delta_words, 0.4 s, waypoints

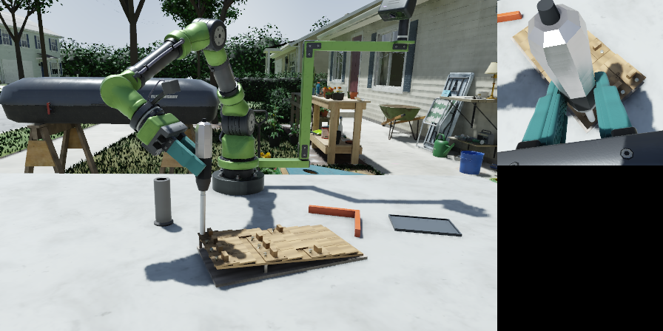R -92 171 698, 76 63 -17, -22 -1 -98, 30. Camera 359, 0 24 97, 100 -1 0

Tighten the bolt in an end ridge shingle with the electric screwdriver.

R left 4 down 6 tipright 2 close 29
